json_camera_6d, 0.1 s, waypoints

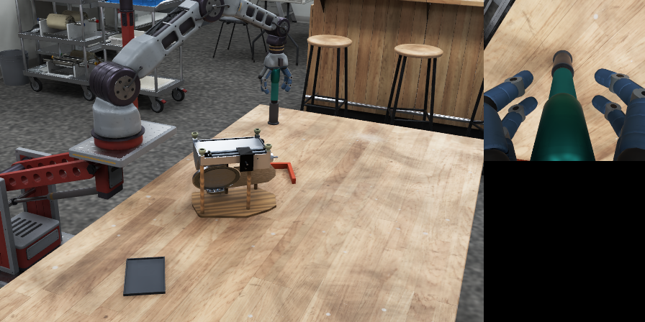R 137 -298 2371, 0 92 40, 93 -14 33, 72, tips 19 -44 147, 18 44 147, -18 44 147, -18 -44 146. Base. Camera 825, 2 -92 -40
{"arm": {"position": [0.137, -0.298, 2.371], "rotation": [-0.357, -0.375, 0.856, 0.934, -0.139, 0.329], "gripper": 0.072, "thumb": [0.019, -0.044, 0.147], "index": [0.018, 0.044, 0.147], "middle": [-0.018, 0.044, 0.147], "ring": [-0.018, -0.044, 0.146]}, "base": [0.000, 0.000, 0.000]}

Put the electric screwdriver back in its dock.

{"arm": {"position": [0.137, -0.310, 2.365], "rotation": [-0.356, -0.378, 0.854, 0.934, -0.129, 0.332], "gripper": 0.081, "thumb": [0.019, -0.050, 0.147], "index": [0.018, 0.050, 0.146], "middle": [-0.018, 0.050, 0.147], "ring": [-0.018, -0.051, 0.146]}, "base": [0.000, 0.000, 0.000]}
